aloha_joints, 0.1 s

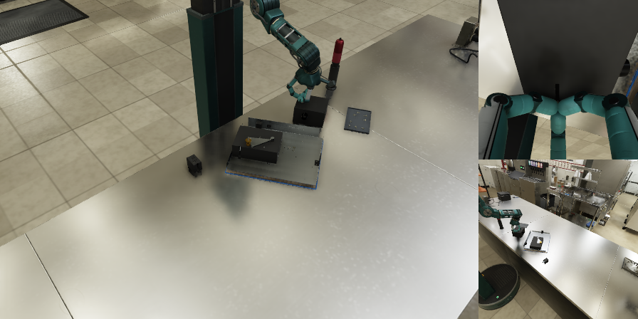R joints 7 13 65 32 -93 85, 388 -2 70, -21 -12 -97, 0 -99 12, 1, tips 0 -9 135, 8 4 134, -7 4 134. Torso joints 840. Base. Camera 1154 -1002 932, -54 48 -69, 67 74 0
[0.127, 0.228, 1.139, 0.552, -1.630, 1.488, 0.01, 0.000, -0.009, 0.135, 0.008, 0.004, 0.134, -0.007, 0.004, 0.134, 0.840, 0.000, 0.000, 0.000]

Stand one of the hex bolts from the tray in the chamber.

[0.124, 0.231, 1.128, 0.550, -1.623, 1.487, 0.02, 0.000, -0.010, 0.135, 0.009, 0.005, 0.134, -0.008, 0.005, 0.134, 0.839, 0.000, 0.000, 0.000]
